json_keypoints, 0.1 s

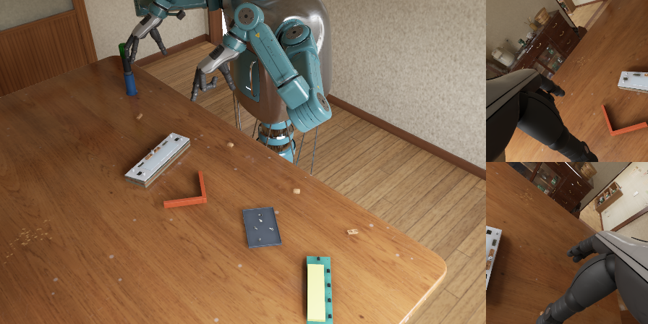R 467 -74 312, 0 0 -100, 100 0 0, 96, tips 15 -12 123, 21 106 124, 4 106 125. L 409 316 365, 0 0 -100, -100 0 0, 72, tips 15 12 123, 16 -105 124, 6 -44 74. Base. Camera 850 1333 1044, -35 -68 -64, -88 47 -1
{"right": {"points": [466.7, -73.8, 431.5, 408.7, -74.0, 311.5, 524.7, -73.8, 311.5], "thumb": [15.0, -11.9, 123.1], "index": [21.2, 105.6, 124.3], "middle": [4.0, 106.1, 125.3]}, "left": {"points": [408.6, 315.8, 484.8, 362.6, 315.9, 364.8, 454.5, 315.9, 364.8], "thumb": [15.2, 12.3, 123.0], "index": [15.7, -105.5, 123.8], "middle": [6.1, -43.8, 74.5]}, "base": [0.0, 0.0, 0.000]}

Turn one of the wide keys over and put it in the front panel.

{"right": {"index": [19.2, 105.6, 124.3], "middle": [4.0, 87.2, 122.3]}, "left": {"thumb": [15.2, 12.0, 123.1], "index": [15.6, -105.6, 124.0], "middle": [5.9, -43.4, 74.9]}}
